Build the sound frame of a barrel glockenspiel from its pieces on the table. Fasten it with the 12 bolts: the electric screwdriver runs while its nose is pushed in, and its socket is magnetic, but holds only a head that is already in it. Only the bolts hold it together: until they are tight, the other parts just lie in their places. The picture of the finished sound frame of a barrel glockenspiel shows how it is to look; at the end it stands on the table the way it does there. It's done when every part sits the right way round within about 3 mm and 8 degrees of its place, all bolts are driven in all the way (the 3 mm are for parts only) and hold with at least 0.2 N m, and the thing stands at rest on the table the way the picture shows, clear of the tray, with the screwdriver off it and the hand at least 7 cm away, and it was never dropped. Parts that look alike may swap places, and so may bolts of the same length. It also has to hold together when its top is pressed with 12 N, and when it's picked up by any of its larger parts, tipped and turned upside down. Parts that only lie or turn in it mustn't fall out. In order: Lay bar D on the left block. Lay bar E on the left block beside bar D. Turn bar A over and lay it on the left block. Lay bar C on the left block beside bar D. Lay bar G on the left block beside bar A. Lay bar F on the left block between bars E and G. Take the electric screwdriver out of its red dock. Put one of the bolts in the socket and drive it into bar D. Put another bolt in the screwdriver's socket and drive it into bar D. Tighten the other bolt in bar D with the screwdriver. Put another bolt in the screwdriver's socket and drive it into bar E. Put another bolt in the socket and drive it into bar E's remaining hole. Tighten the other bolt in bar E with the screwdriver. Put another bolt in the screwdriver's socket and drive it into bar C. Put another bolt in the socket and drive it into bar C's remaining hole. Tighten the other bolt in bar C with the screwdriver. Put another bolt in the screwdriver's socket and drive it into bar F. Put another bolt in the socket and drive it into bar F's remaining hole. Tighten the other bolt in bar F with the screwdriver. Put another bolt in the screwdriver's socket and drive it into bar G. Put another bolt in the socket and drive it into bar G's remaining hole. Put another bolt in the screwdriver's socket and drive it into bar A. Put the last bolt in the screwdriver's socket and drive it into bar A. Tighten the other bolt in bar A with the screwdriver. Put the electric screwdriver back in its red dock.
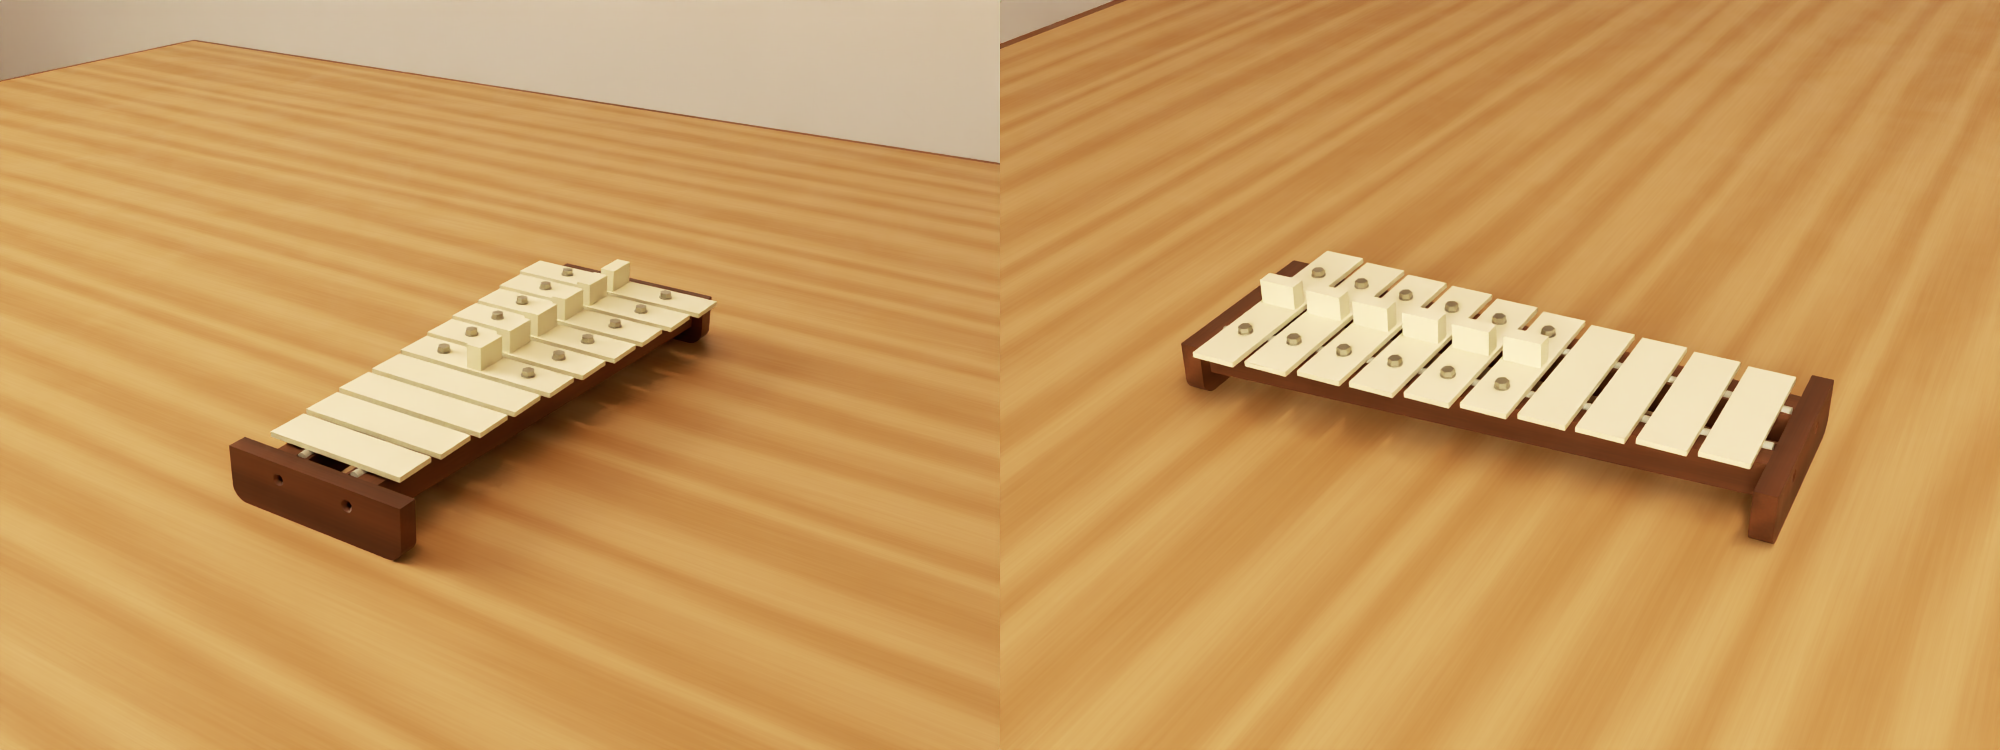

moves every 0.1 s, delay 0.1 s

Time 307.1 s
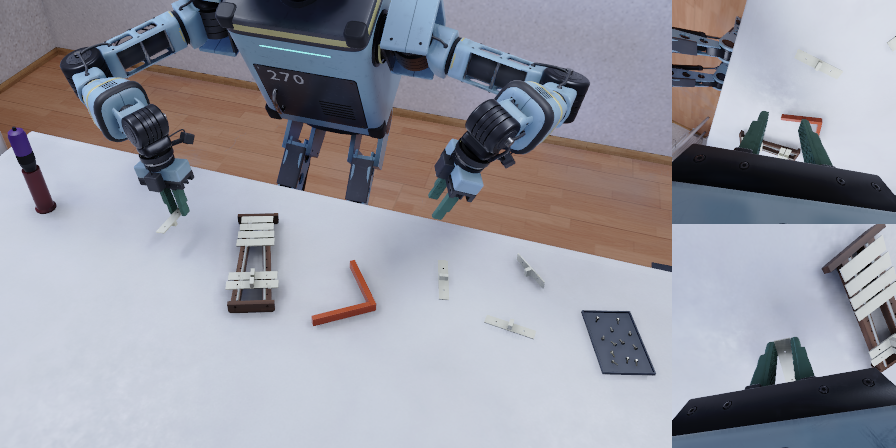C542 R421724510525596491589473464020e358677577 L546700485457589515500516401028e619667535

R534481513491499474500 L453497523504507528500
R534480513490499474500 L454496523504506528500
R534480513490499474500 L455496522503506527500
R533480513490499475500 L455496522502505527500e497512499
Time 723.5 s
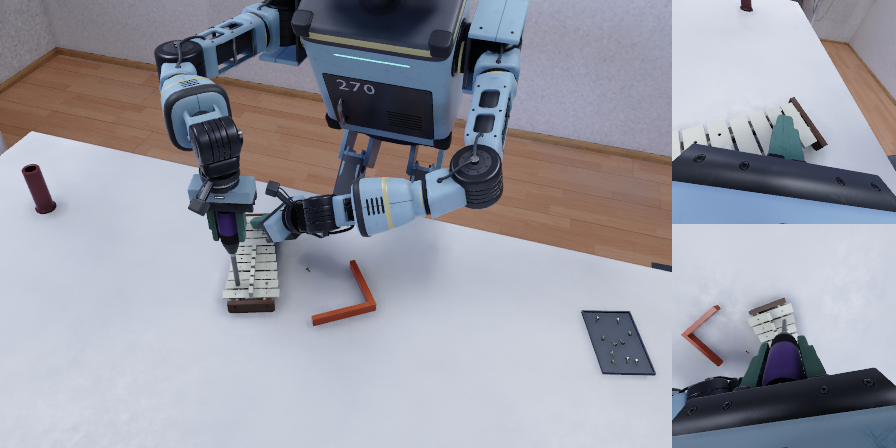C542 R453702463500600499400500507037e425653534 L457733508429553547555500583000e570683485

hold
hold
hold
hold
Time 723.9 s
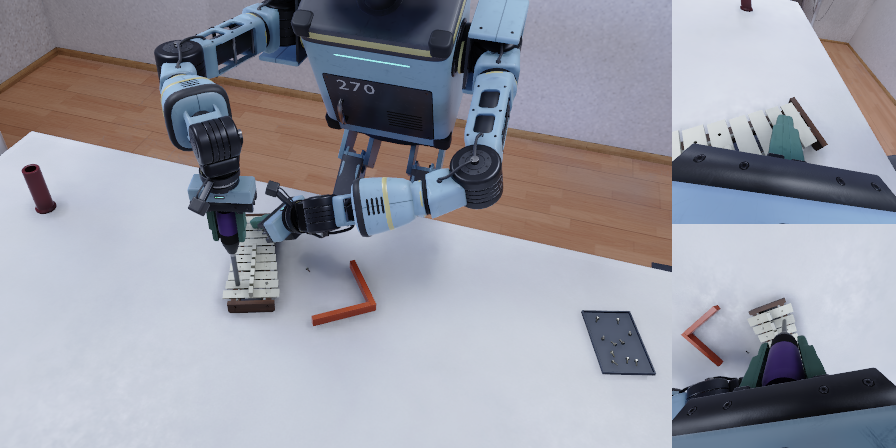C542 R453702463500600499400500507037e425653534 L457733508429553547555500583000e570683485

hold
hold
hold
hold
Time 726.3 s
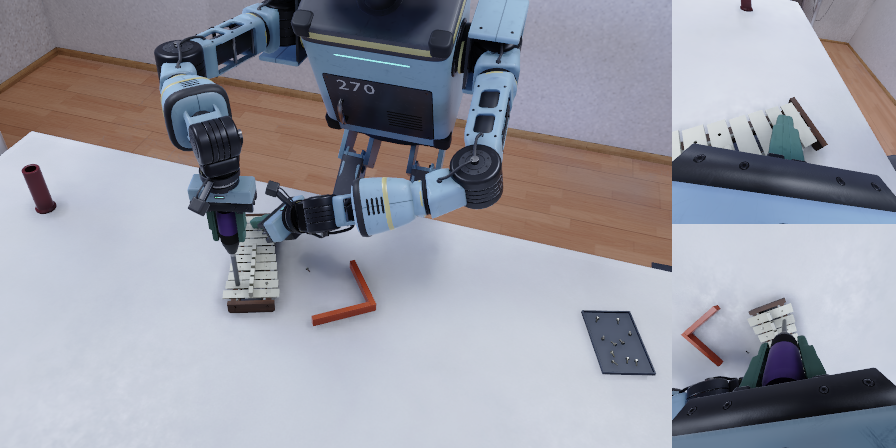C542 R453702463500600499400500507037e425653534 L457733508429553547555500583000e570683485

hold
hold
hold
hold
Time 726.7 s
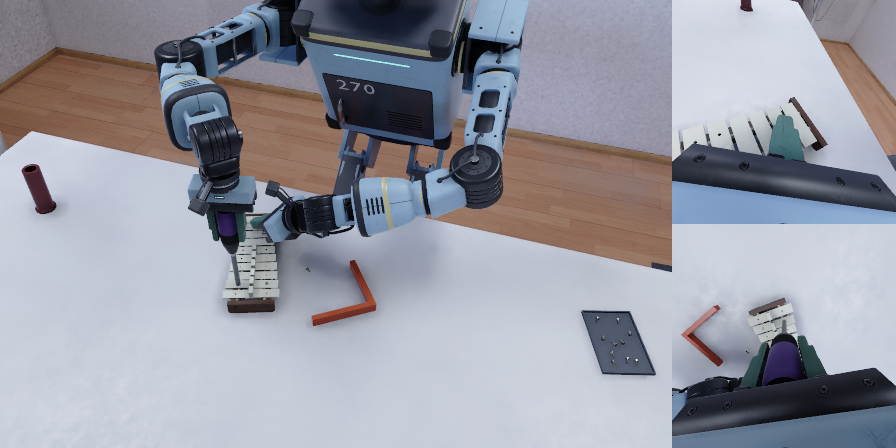C542 R453702463500600499400500507037e425653534 L457733508429553547555500583000e570683485

hold
hold
hold
hold
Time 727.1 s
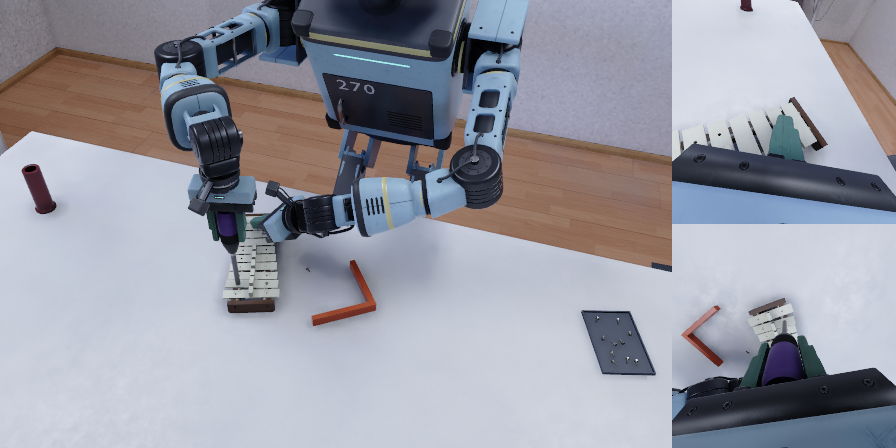C542 R453702463500600499400500507037e425653534 L457733508429553547555500583000e570683485

hold
hold
hold
hold
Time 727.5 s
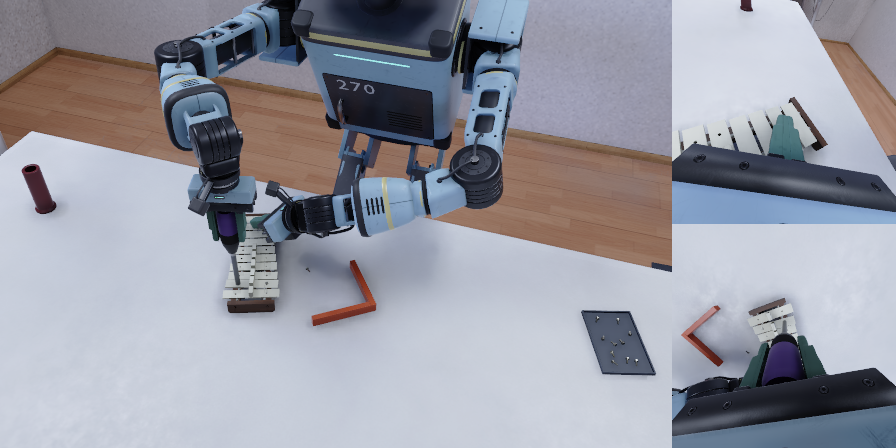C542 R453702463500600499400500507037e425653534 L457733508429553547555500583000e570683485

hold
hold
hold
hold
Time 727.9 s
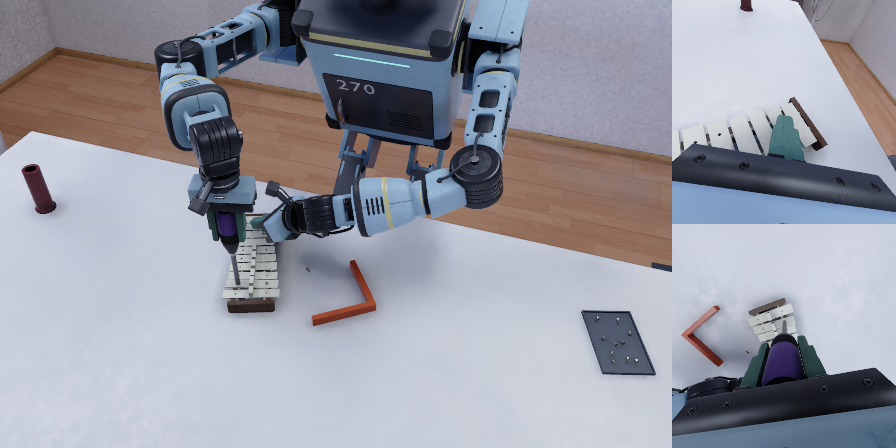C542 R453702463500600499400500507037e425653534 L457733508429553547555500583000e570683485

hold
hold
hold
hold
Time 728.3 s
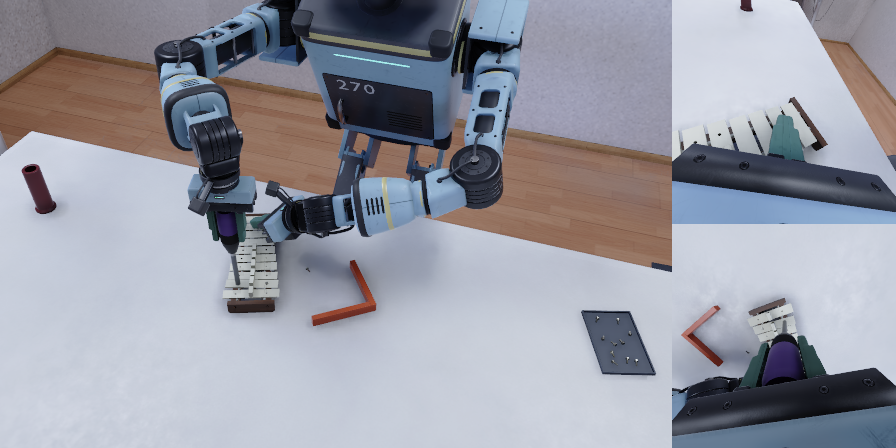C542 R453702463500600499400500507037e425653534 L457733508429553547555500583000e570683485

hold
hold
hold
hold
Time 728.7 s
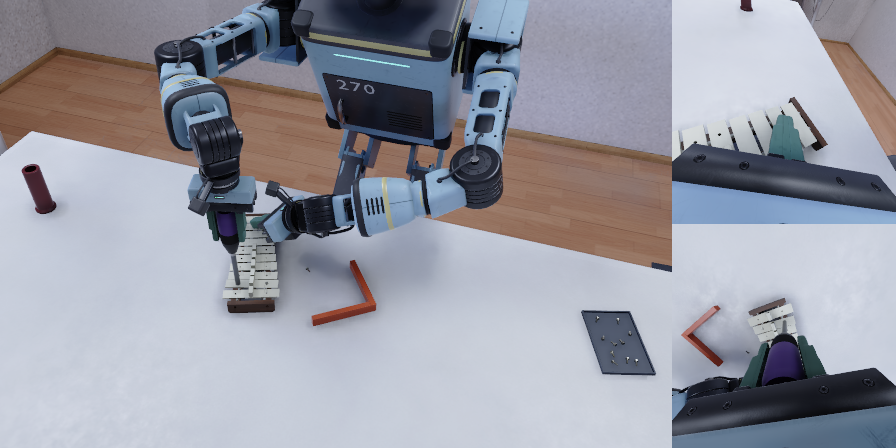C542 R453702463500600499400500507037e425653534 L457733508429553547555500583000e570683485

hold
hold
hold
hold
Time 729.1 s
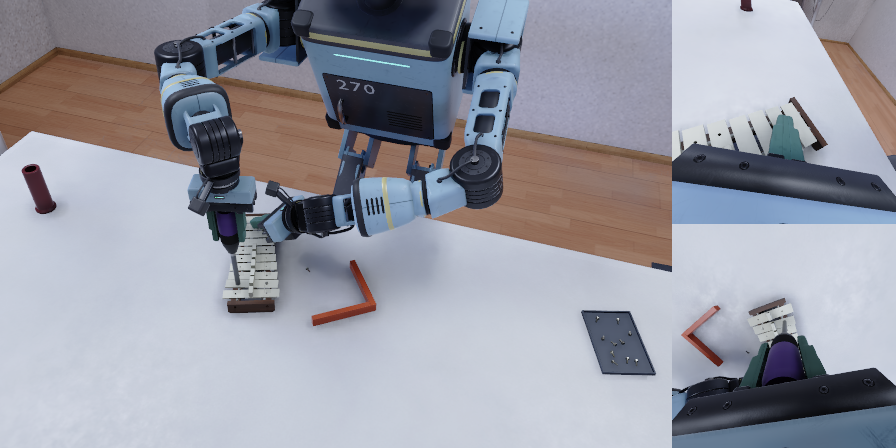C542 R453702463500600499400500507037e425653534 L457733508429553547555500583000e570683485

hold
hold
hold
hold
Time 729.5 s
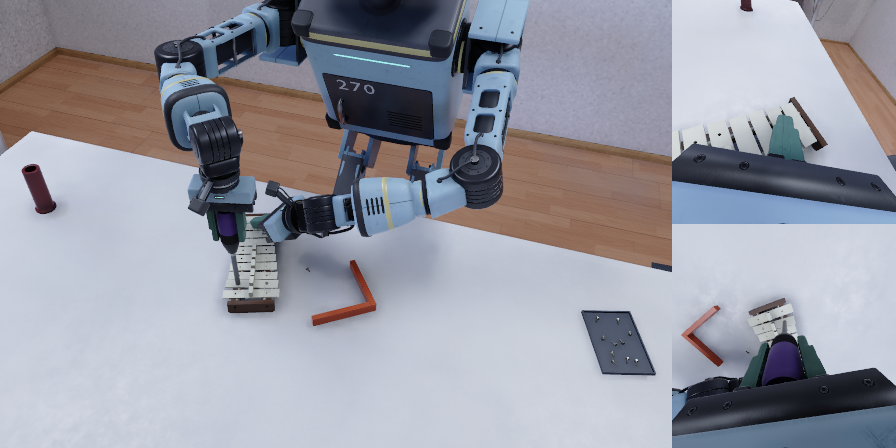C542 R453702463500600499400500507037e425653534 L457733508429553547555500583000e570683485

hold
hold
hold
hold
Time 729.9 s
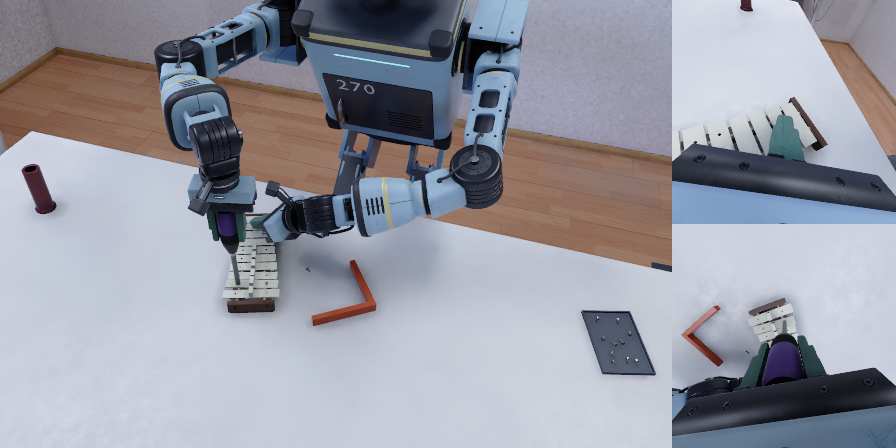C542 R453702463500600499400500507037e425653534 L457733508429553547555500583000e570683485

hold
hold
hold
hold
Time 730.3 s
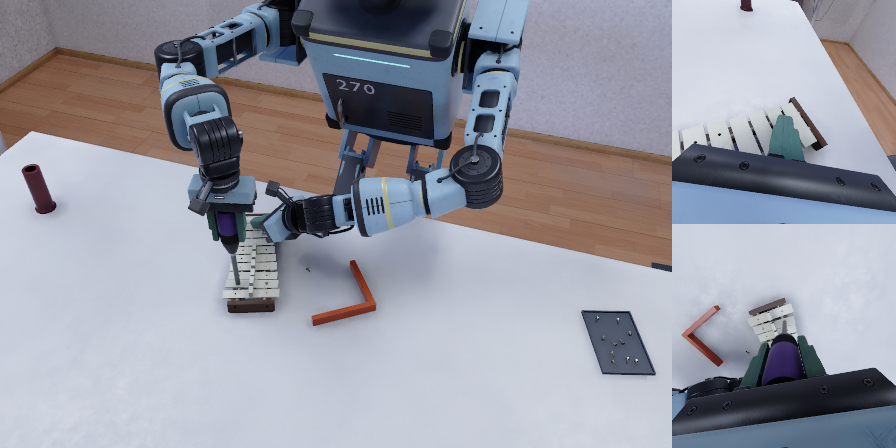C542 R453702463500600499400500507037e425653534 L457733508429553547555500583000e570683485

hold
hold
hold
hold
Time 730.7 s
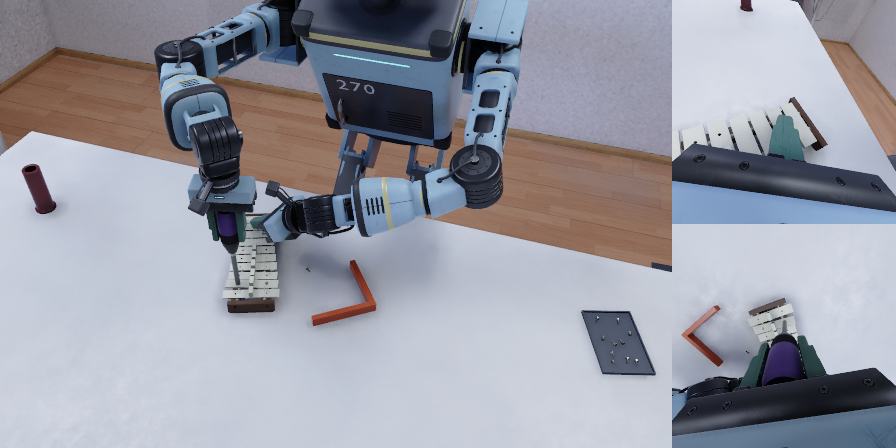C542 R453702463500600499400500507037e425653534 L457733508429553547555500583000e570683485

hold
hold
hold
hold
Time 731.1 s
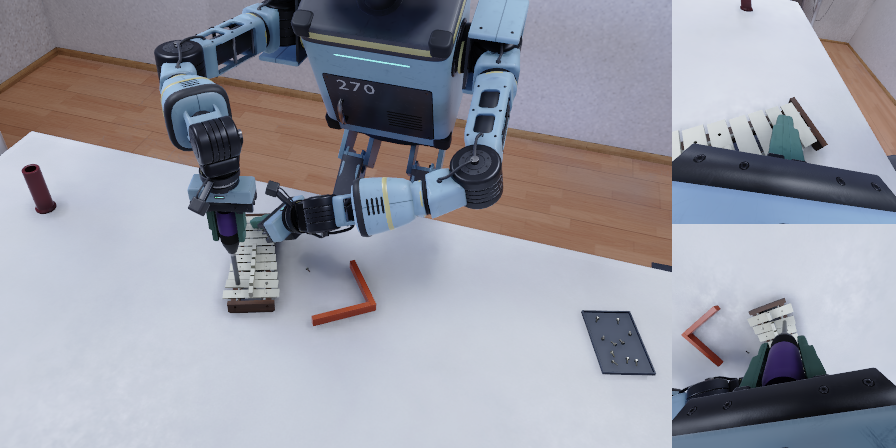C542 R453702463500600499400500507037e425653534 L457733508429553547555500583000e570683485

hold
hold
hold
hold
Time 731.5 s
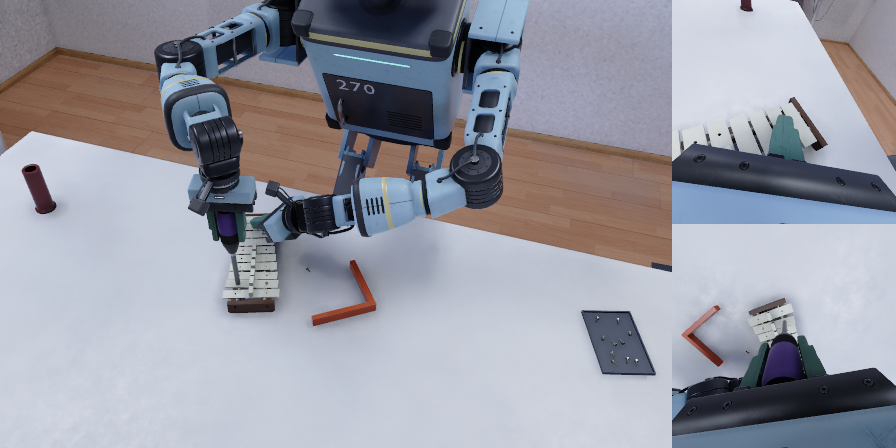C542 R453702463500600499400500507037e425653534 L457733508429553547555500583000e570683485

hold
R499506500
R499507501
hold
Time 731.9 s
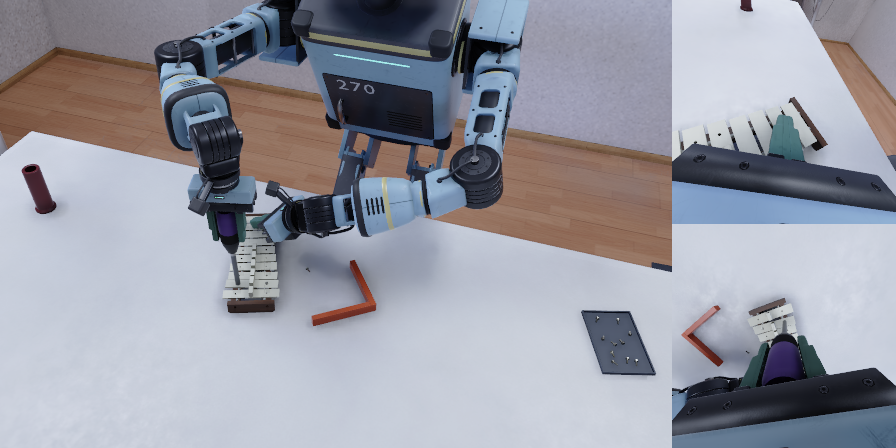C542 R453702463500600499400500507037e425653534 L457733508429553547555500583000e570683485

R498506500
hold
hold
hold
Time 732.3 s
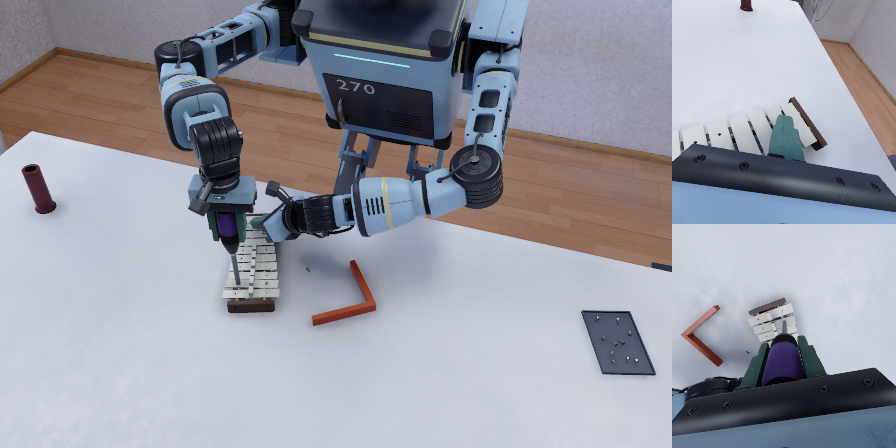C542 R453702463500600499400500507037e425653534 L457733508429553547555500583000e570683485

hold
hold
hold
hold
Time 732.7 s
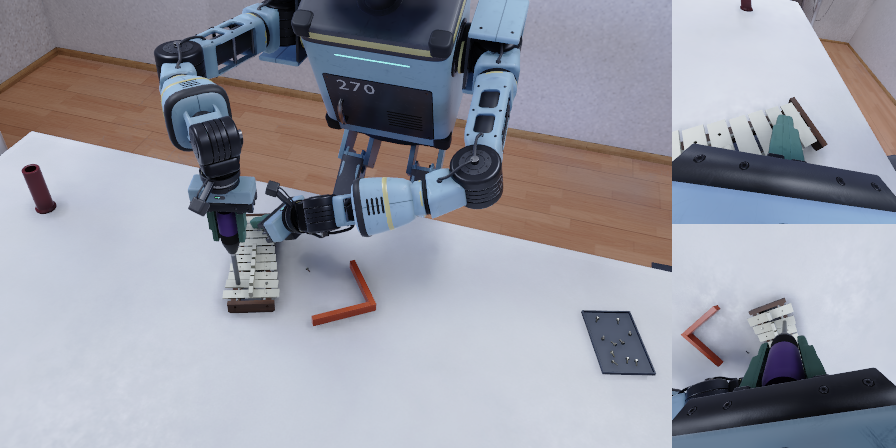C542 R453702463500600499400500507037e425653534 L457733508429553547555500583000e570683485

hold
hold
hold
hold
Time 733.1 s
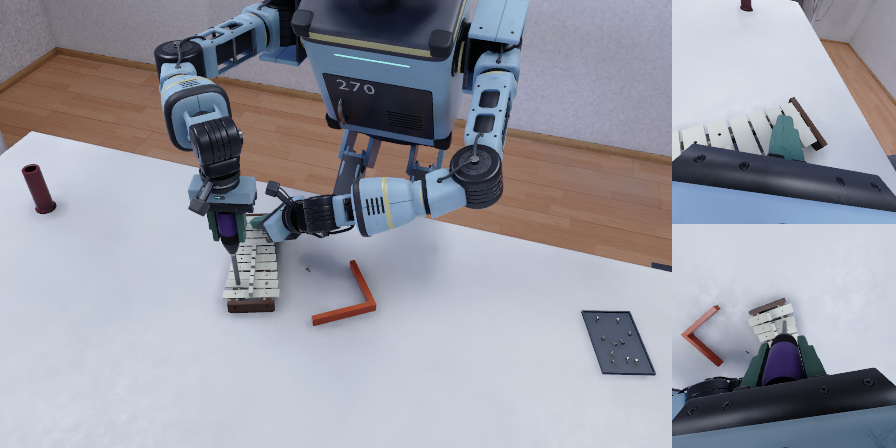C542 R453702463500600499400500507037e425653534 L457733508429553547555500583000e570683485

hold
hold
hold
hold
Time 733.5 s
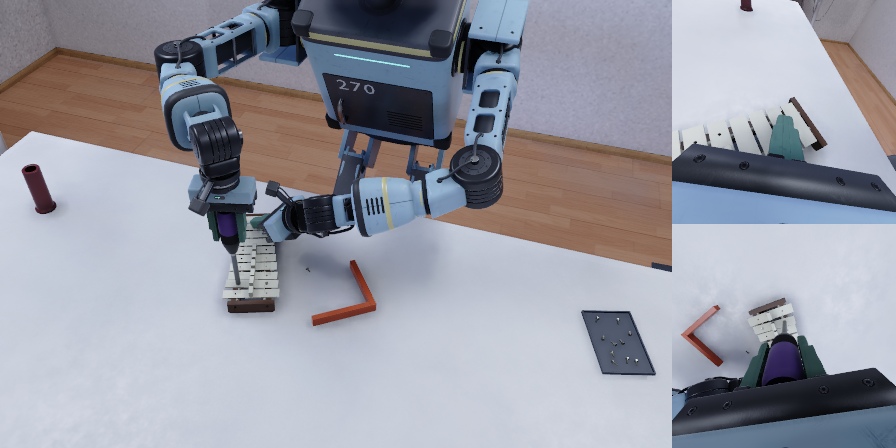C542 R453702463500600499400500507037e425653534 L457733508429553547555500583000e570683485

hold
hold
hold
hold
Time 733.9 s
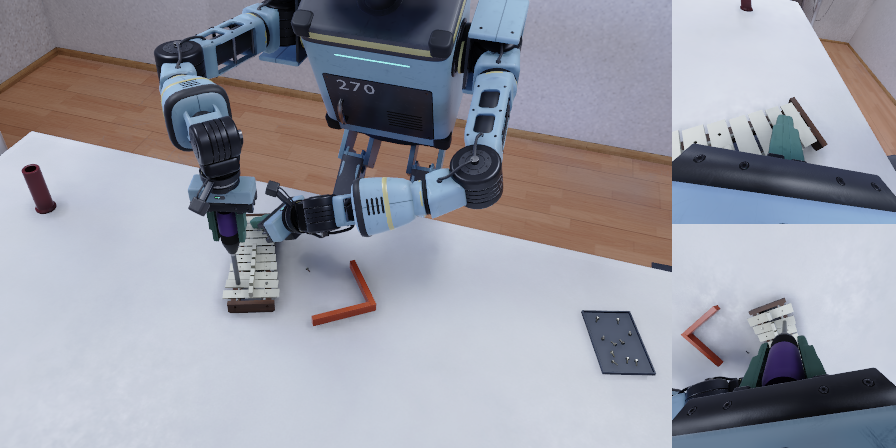C542 R453702463500600499400500507037e425653534 L457733508429553547555500583000e570683485

hold
hold
hold
hold
